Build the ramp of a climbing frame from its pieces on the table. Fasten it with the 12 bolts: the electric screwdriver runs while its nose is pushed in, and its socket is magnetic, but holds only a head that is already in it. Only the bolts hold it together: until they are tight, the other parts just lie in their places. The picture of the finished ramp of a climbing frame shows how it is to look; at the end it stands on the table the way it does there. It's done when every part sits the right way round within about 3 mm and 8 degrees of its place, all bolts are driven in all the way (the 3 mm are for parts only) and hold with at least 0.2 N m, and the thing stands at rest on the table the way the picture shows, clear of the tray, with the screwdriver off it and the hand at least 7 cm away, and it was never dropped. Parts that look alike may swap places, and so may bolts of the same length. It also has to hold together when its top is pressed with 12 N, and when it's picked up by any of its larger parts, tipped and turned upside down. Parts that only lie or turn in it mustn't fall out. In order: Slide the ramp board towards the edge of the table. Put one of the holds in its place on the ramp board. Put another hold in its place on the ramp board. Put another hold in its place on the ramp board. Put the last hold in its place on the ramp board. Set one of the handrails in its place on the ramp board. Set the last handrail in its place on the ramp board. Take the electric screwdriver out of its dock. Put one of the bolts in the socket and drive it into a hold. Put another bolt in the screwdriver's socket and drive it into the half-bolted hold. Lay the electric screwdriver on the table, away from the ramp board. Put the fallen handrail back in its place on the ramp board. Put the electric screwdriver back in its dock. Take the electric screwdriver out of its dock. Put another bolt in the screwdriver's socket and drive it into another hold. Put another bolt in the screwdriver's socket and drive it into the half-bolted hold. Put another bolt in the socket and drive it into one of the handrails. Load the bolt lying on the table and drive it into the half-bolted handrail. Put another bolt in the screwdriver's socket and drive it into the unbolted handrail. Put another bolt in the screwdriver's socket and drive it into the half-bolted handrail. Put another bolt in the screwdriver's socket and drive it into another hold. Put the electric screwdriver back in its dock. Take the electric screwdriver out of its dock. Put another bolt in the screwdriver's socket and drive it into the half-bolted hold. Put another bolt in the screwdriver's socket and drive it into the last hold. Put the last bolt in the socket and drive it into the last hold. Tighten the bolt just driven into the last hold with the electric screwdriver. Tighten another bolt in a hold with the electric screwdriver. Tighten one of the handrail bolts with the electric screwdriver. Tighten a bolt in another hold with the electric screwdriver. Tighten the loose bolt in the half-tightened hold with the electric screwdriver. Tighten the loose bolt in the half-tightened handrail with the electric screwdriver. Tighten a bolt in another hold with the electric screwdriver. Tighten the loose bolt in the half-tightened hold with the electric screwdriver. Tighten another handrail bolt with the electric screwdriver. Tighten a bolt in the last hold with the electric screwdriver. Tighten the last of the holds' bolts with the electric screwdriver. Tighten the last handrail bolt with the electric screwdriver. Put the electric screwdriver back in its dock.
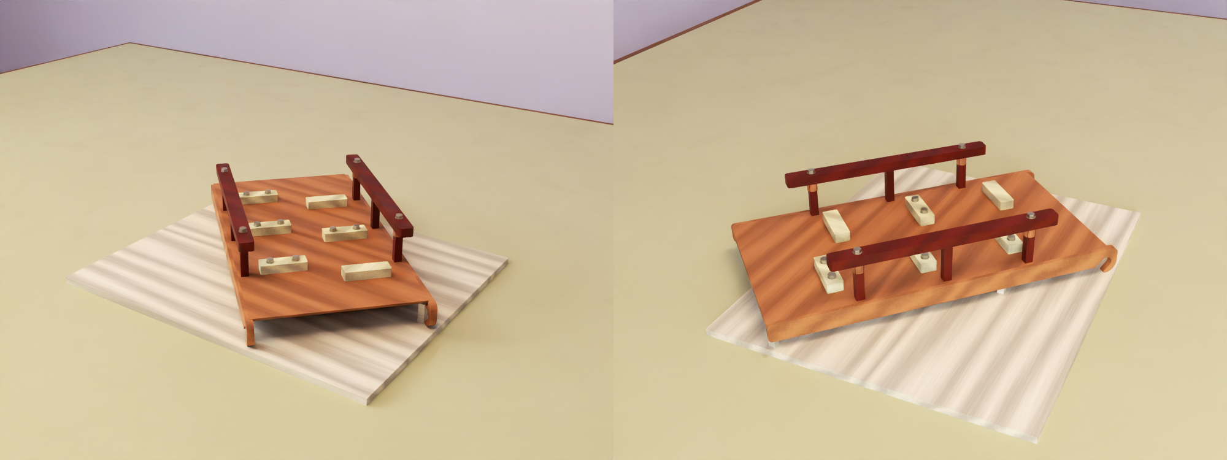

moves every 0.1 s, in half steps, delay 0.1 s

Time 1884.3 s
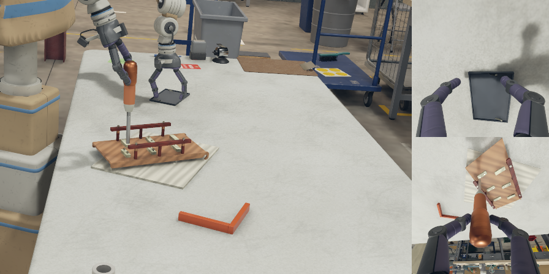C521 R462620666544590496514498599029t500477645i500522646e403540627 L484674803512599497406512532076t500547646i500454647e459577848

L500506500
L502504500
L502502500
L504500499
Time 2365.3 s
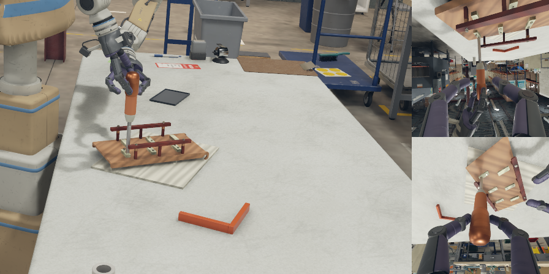C521 R464626665544590494514499599029t500477645i500522645e406534632 L460639692516531406599500516040t500530645i500474645e461593808

L513498416t500499500i500499500
L512498422t500498500
L508496435i500502500
L505496452
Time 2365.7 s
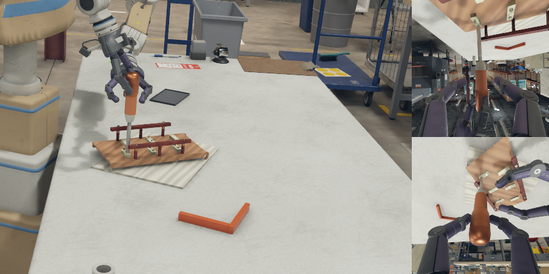C521 R464626664544590494514499599029t500477645i500522645e406534632 L462639676515531406599500516049t500533646i500467646e456594793

L505494462
L503496475
L502496487
hold
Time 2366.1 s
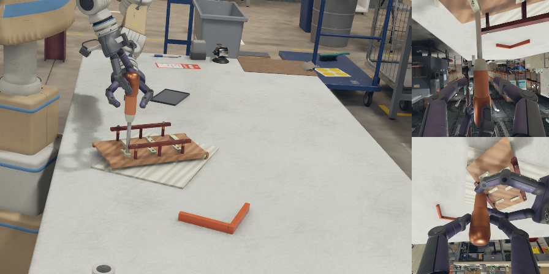C521 R464626664544590494514499599029t500477645i500522645e406534632 L464639667515531406599500516048t500533646i500468647e453594785

L498496500
L498496502
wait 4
Lt500499500i500502500
Lt500494499i500509498
Lt500489498i500516496
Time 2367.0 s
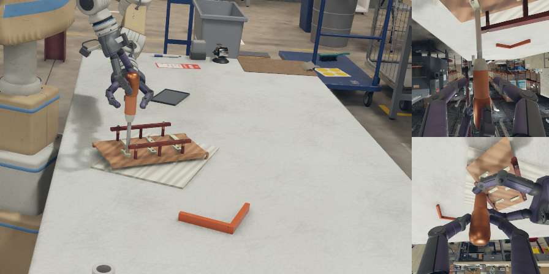C521 R464626664544590494514499599029t500477645i500522645e406534632 L464639666516531406599500516047t500532646i500468647e452594784

Lt500499500i500499500
Lt500501501i500498502
Lt500502501
Lt500496501i500503501
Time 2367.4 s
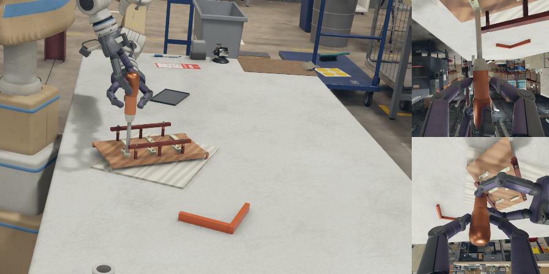C521 R464626664544590494514499599029t500477645i500522645e406534632 L464639666516531406599500516037t500528646i500474646e452594784

Li500505500
Lt500499500i500503500
Lt500493498i500512497
Lt500487495i500519493
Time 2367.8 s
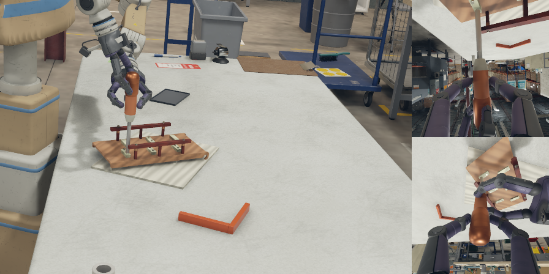C521 R464626664544590494514499599029t500477645i500522645e406534632 L464639666516531406599500516031t500524646i500477647e452594784

Lt500480492i500528487
Lt500476490i500533483
hold
hold
